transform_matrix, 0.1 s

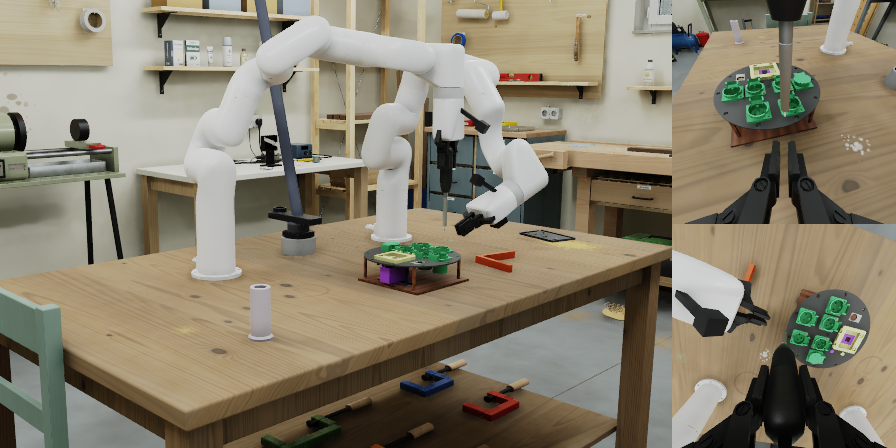R 431 117 291, 1 -1 -100, 26 -97 2, 31. L 450 180 113, -23 -87 -44, -97 25 0, 8. Camera 1681 -1496 498, -70 69 -18, 70 72 0
right matrix: 0.967 0.255 0.014 0.431 0.256 -0.967 -0.013 0.117 0.011 0.016 -1.000 0.291; gripper: 0.031
left matrix: -0.111 -0.968 -0.227 0.450 -0.427 0.252 -0.868 0.180 0.897 0.000 -0.441 0.113; gripper: 0.008

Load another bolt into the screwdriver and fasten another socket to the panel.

right matrix: 0.967 0.255 0.015 0.417 0.255 -0.967 -0.014 0.103 0.011 0.017 -1.000 0.287; gripper: 0.000
left matrix: -0.155 -0.965 -0.212 0.446 -0.566 0.262 -0.782 0.208 0.810 -0.001 -0.587 0.119; gripper: 0.009
